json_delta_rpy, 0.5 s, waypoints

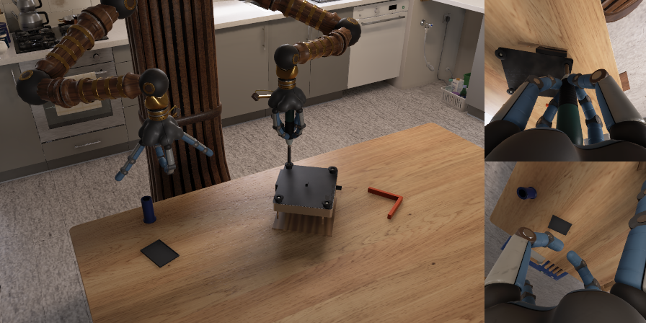R 603 -291 1059, 0 0 -100, 100 -2 0, 16, tips 0 -18 163, 146 0 157, 0 17 163, -144 0 160. L 539 182 1029, 1 2 -100, -97 -24 -1, 22, tips 0 20 177, 13 -8 176, -12 -21 177, -26 12 176. Base. Camera 1850 -609 1832, -78 36 -51, 44 90 -4

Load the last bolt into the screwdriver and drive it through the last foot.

{"right": {"position": {"x": -0.1, "y": 0.2, "z": -0.2}, "thumb": {"thumb_x": 0.0, "thumb_y": 0.7, "thumb_z": -0.5}, "index": {"index_x": -0.5, "index_y": 0.0, "index_z": 0.1}, "middle": {"middle_x": 0.0, "middle_y": -0.1, "middle_z": 0.0}, "ring": {"ring_x": -2.7, "ring_y": 0.0, "ring_z": -2.6}}, "left": {"position": {"x": -0.1, "y": 0.0, "z": -7.5}, "rotation": {"roll": 0.1, "pitch": -0.1, "yaw": 0.0}, "grip": 0.04, "thumb": {"thumb_x": 4.0, "thumb_y": -20.0, "thumb_z": -12.1}, "index": {"index_x": -28.9, "index_y": 6.3, "index_z": -21.9}, "middle": {"middle_x": 10.0, "middle_y": 37.0, "middle_z": -27.0}, "ring": {"ring_x": 28.0, "ring_y": -15.0, "ring_z": -17.0}}, "base": {"forward": 0.1, "left": -0.1, "turn_left": 0.0}}
